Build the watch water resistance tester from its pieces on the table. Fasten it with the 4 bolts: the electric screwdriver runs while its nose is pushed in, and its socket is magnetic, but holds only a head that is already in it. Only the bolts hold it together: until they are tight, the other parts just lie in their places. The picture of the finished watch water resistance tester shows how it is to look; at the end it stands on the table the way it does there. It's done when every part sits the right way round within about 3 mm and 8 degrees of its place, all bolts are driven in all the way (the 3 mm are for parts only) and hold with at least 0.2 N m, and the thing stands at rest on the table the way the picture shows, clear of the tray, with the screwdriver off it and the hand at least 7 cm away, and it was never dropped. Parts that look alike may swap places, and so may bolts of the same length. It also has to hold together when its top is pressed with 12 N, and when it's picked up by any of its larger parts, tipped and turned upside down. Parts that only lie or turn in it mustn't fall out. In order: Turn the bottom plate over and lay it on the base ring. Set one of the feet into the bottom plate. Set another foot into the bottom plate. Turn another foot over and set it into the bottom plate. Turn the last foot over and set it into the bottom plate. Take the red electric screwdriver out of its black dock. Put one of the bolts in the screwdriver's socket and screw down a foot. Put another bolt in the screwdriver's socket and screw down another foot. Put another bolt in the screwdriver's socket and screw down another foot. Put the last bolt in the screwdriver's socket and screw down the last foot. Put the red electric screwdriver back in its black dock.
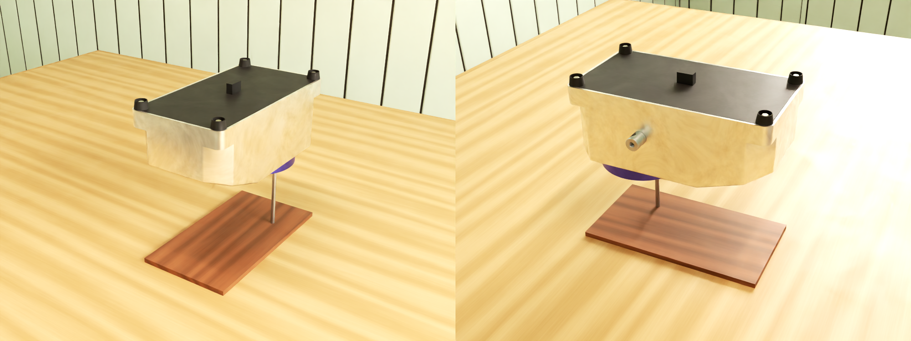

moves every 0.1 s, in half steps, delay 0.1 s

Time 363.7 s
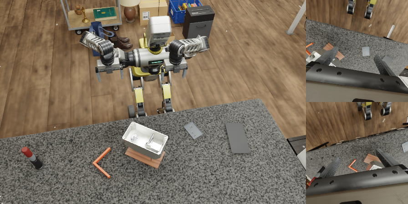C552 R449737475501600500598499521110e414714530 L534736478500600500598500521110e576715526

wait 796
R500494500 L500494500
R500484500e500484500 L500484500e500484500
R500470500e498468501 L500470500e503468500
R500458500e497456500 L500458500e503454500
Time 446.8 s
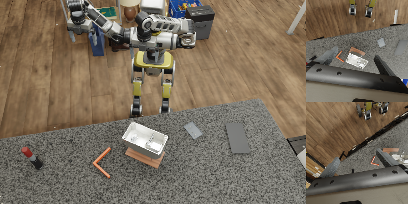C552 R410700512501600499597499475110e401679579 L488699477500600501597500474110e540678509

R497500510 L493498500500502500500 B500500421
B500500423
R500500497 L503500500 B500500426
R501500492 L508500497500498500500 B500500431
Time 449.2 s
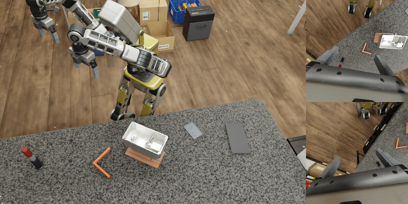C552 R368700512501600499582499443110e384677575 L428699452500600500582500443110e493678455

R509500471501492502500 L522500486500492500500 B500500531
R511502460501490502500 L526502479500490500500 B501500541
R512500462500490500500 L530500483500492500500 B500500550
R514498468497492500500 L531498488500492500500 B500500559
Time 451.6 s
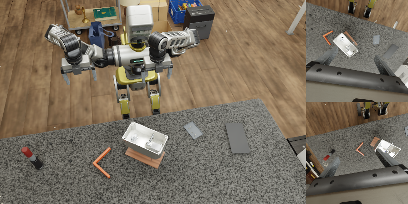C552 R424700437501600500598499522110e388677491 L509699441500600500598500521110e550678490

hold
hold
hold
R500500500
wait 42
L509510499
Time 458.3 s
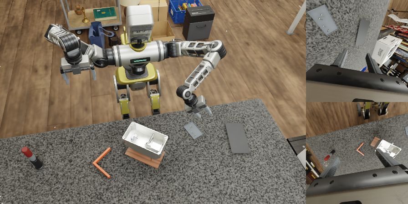C552 R424700437501600500598499522110e388677491 L585771438567574489574432498056e591702495

L576572497500508476500e534570500
L575572498500510476500e530570501
L574572496498510477500e525572504
L573570495497508475500e522572506
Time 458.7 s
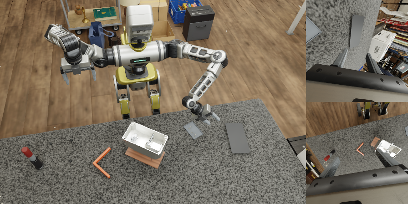C552 R424700437501600500598500522110e388677491 L601786438578561484560420493056e598717495

L574570496500508476500e516568506
L574568496500508476500
L573568495498510477500e504554499
Re496494501 L564566493499508481500e504558502
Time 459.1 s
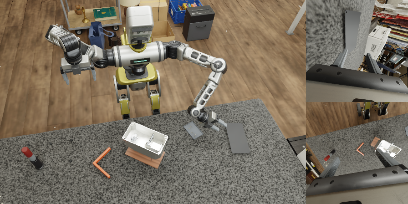C552 R424700437501600500598499522110e389678491 L617801437587545479544411491056e600731495

L558564495499504488500
L547554493
L533544494
L518526494
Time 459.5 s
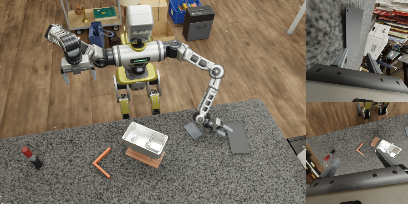C552 R424700437501600500598500522110e388677491 L627813436589541478539409490056e599739494

L508512497
hold
hold
hold
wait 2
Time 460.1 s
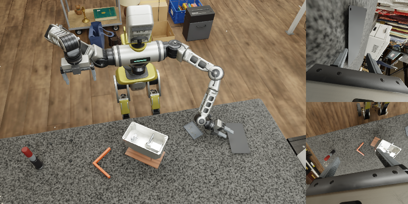C552 R424700437501600500598500522110e388677491 L628815436588541477540409490056e599740494

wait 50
L500502500
L500508500500502500500
L502514499
L505512497
L509506496
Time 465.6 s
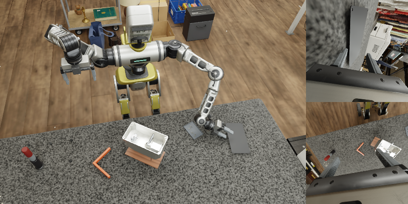C552 R424700437501600500598500522110e388677491 L628817435588541477540409490056e599742494

L510502497
L513502498
L519500496
L525500494
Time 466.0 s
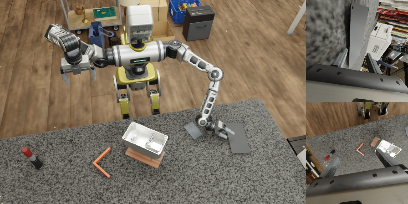C552 R424700437501600500598500522110e388677491 L631817435588541477540409490056e599742494

L527500493
L523500494502500499490
L515498497
L508496497499500498482
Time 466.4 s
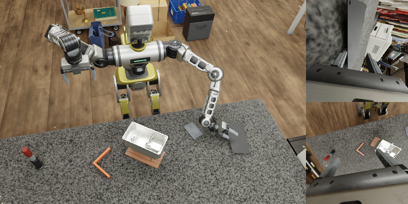C552 R424700437501600500598500522110e388677491 L636817433588541477539409489046e599742494

L504492499
L504488499500500500483
L503486500
L500488500500500500488
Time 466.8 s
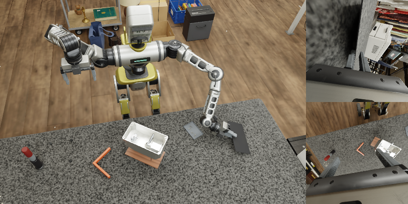C552 R424700437501600500598500522110e388677491 L637816433588540477539409490012e599741495

L500490500
L499494498
hold
hold
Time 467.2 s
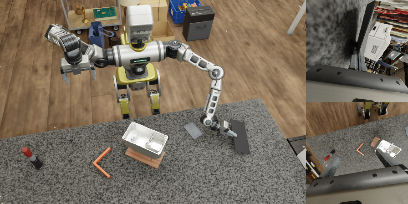C552 R424700437500600500598500522110e388677491 L637814433588541477540409490001e600740495

L500494500
hold
hold
hold
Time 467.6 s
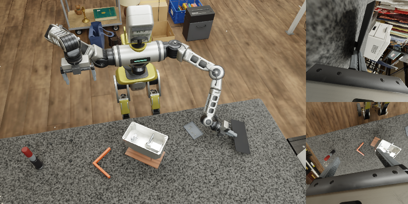C552 R424700437500600500598500522110e388677491 L637814433588541477540409490001e600740495

hold
hold
hold
L498498501500500497500
hold
hold
L500498500
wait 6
R497500500499502498500
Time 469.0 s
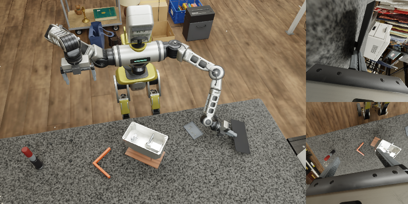C552 R424700437500600500598500522110e388677491 L637814433588541477539409489001e600740495

R491498501498506497500
R484498502497512495500
R478498501494518495500
R474498501491522491500e480508524
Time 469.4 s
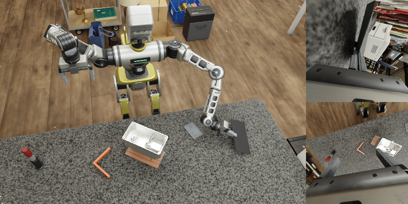C552 R421700437503600497599497514110e385678493 L637814433588541477539409489001e600740495

R468498501491526487500
R462498502491532484500
R458500500490536483500e467520533
R456502500490538480500
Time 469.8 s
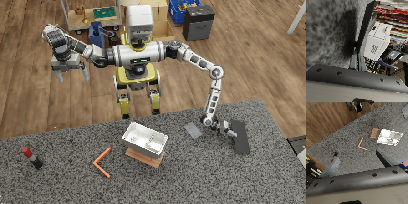C552 R413699437513598488599486491110e379682499 L637814433588541477539409489001e600740495

R454504501491540477500e462532537
R454510501492544471500
R457512499492544469500e460544536
R461516494494544465500
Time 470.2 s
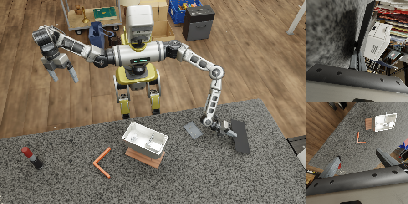C552 R404701437527593476586465463110e370690507 L637814433588541477539409489001e600740495

R467518492498544462500e463556524
R475522489498542460500
R484524484501540457500e468566513
R493524480505536455500
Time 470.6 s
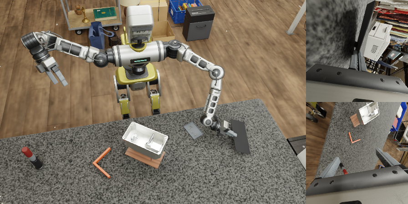C552 R399705435544582464556443440110e362704511 L637814433588541477539409490001e600740495

R505524477506532454500
R517522473509530454500e480568485
R529524472516526457500e485564476
R539526469520522459500e491558467
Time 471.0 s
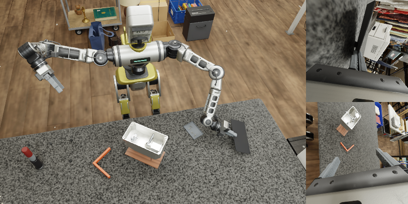C552 R402710429561567458520435427110e358718508 L637814433588541477539409490001e600740495

R547532469526522464500e496554461
R553540472532520469500e500548456 Le498496497
R559548475537520476500
R563552477538520485500
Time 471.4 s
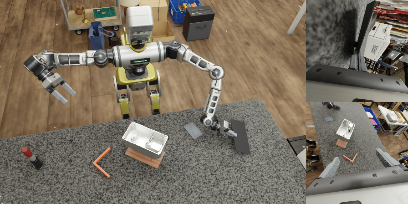C552 R413719423570561462494452412110e358728499 L637814433588541477539409489001e600740495

R560556481540518494500e510522449
R558554485536518499500e513512453
R557550491534518503500e512502459 Le501502502
R555548495531518505500e515500460
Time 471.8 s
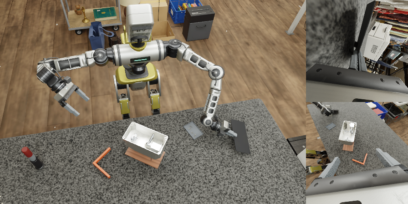C552 R426730419566569471481478404110e360732489 L637814433588541477539409490001e599739494

R554540496527518507500e516494461
R548538498524518510500e516490464 Le503500500
R540534501520518510500e515488470
R538526502518518512500e517484468
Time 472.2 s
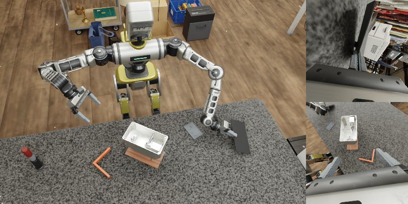C552 R436739419558578476469494405110e364731481 L637814433588541477539409489001e599740495

R534520503514516510500e514480475 Le503498500
R524524503511514509500e512484482
R520516503509512509500
R517514503506510508500e511486487
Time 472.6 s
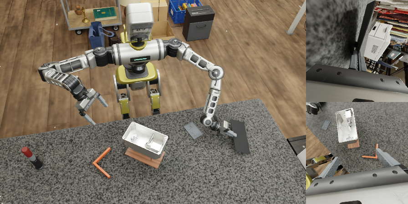C552 R443743419550584477460499409110e367727476 L637814433588541477539409489001e599739495

R511514502505510507500 Le503500500
R507506500503508505500e507490493
R506504501502504503500
R501502502501502502500
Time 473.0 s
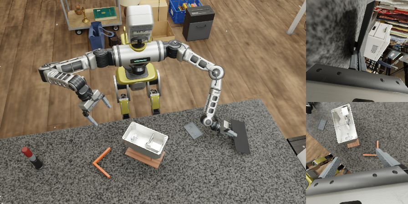C552 R445745419545586477455500411110e368725474 L637814433588541477539409490001e599739495

hold
hold
R500500500
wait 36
L500486500
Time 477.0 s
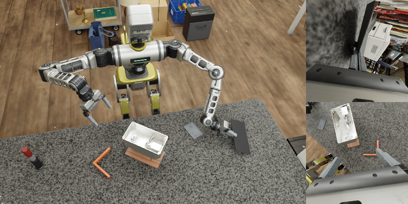C552 R445745419545587477454500411110e368725474 L637814433588541477539409489001e599739495

L500464500
L492440499496500498500
L472428495488500501500
L457428494480500502500
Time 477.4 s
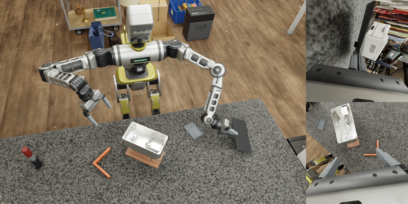C552 R445745419545587477454500411110e368725474 L636805433588540476539408491001e602733498

L451436493470500502500
L453446492465502503500
L454452491465502506500
L454456491463502507500
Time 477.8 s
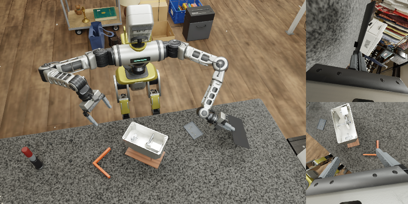C552 R445745419545587477454500411110e368725474 L625793432587537467543410511001e604729502

L454458491463502510500
L455460493465502510500
L453458492465502510500
L453460492464502511500
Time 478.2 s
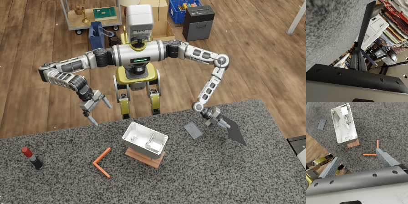C552 R445745419545587477454500411110e368725474 L616784430583534456550420533001e606728504

L451460491465504513500
L451462491466504514500
L451462491466504514500e496486498
Re500498503 L453462492467504516500e493476493
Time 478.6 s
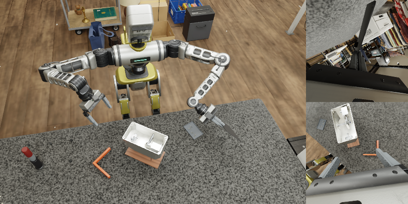C552 R445745420545587477454500411110e368726474 L605776428579530446559438551001e606726505

L451462493467506516500e491472491
L451462493467506516500e491472487
L451470493468506518500e490476485
L450468492470506519500e488478487
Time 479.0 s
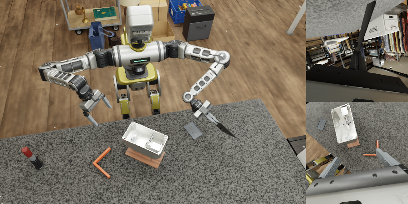C552 R445745420545586477454500411110e368724474 L595768426572526436568460561001e604721503

L448468493471506521500e488480487
L447468494471506521500e488480487
L448468493469506522500e485480486
L448470493472506523500e485482486
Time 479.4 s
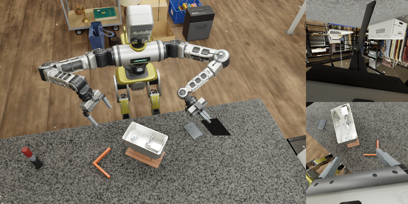C552 R445745420545587477454500411110e368724474 L583762425565522428576486564001e601717500

L448470493473508524500e487482485
L447470491473508524500e486482483
L445474492474508526500e483486483
L445474492474508526500e483488483
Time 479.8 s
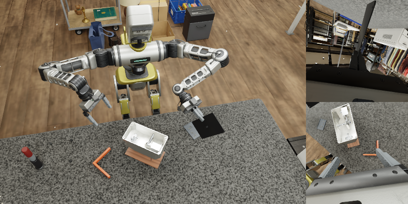C552 R445745420545587477454500411110e368724474 L572756423557519420579513560001e598713497

L447474494474510526500e483486483
L447474494475510527500e482484481
L445476492477510529500e479486481
L444478494478510528500e476486480
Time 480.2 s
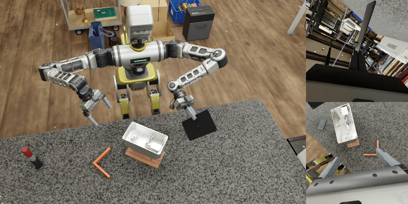C552 R445745420545587477454500411110e368724474 L560751422548515414577540550001e594710493

L444482494478510528500e473486480
L444482494479510530500e472484478
L444484494479510530500e469484478
L445486495481510531500e468482479
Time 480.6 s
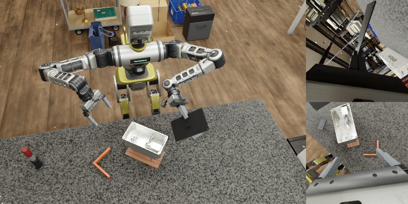C552 R445745419545587477454500411110e368724474 L548747420538512408569563537001e588707488

L445490495482510530500e466482480
L444490494483512532500e463480480
L444492494483512532500e460478479
L442494495484512533500e456476480
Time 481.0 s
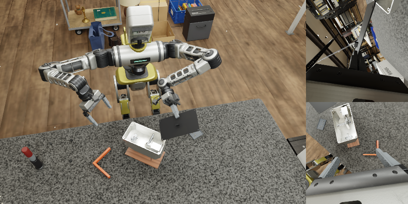C552 R445745419545587477454500411110e368724474 L536745419528508404554581523001e580702484

L442500495486512532500e450478479
L442502495486512532500e447476481
L445504495487512534500e443476482
L443506496488514535500e440476484
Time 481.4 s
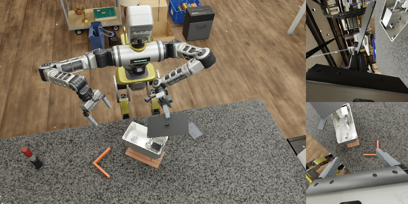C552 R445745419545587477454500411110e368724474 L524746418518504402534594510001e568698480

L445508495490514534500e435476485
L442514495491512531500e431486483
L438520495492512530500e429500480
L438520495493510525500e438512478
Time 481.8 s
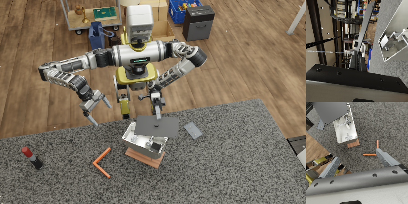C552 R445745420545587477454500411110e368724474 L511749417508501400510599502001e554695476

L445514495496506515500
L462508498497502507500
L483502500
L496498501
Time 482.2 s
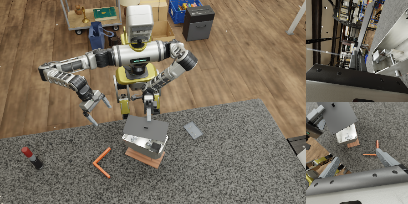C552 R445745419545587477454500411110e368724474 L501752416504500400500600500001e547698473

hold
hold
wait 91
L494498499
L480498497
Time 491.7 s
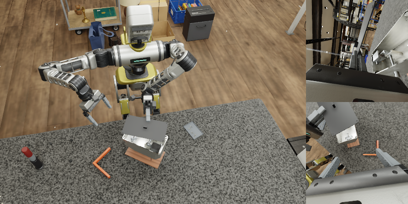C552 R445745419545587477454500411110e368724474 L501752416504500400501600500001e547698473

L467500494
L457500494
L455498495
L462496495e469506498
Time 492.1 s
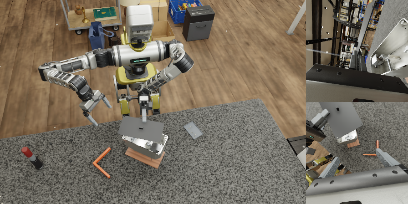C552 R445745419545587477454500411110e368724474 L494752415504500400501600500001e541700471

L473498497497500502500
hold
L497498500
hold
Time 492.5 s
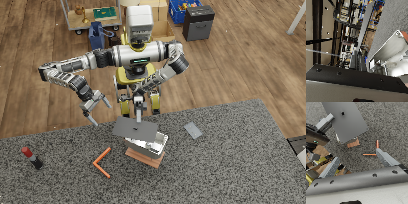C552 R445745419545587477454500411110e368724474 L489752414504499400500600499001e538701471

hold
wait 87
R504500499
R523498494501498502500
R544496486501494504461
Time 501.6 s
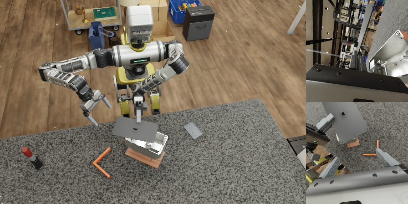C552 R446745419545587477454500411110e369724473 L489752414504499400500600499001e538701471

R567490477502490506500
R582484471503486510460
R591476469504482512460
R593472468504482512466
